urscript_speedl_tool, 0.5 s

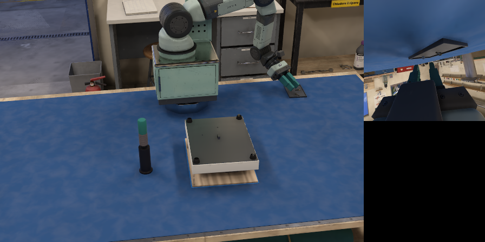R 467 982 1889, 59 50 -63, 73 0 68, 27. Camera 1024, -1 52 85, 100 3 0

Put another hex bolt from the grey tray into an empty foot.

speedl(in_tool([0.010, 0.000, 0.026, -0.03, 0.00, -0.02]), a=5)
rq_move(189)
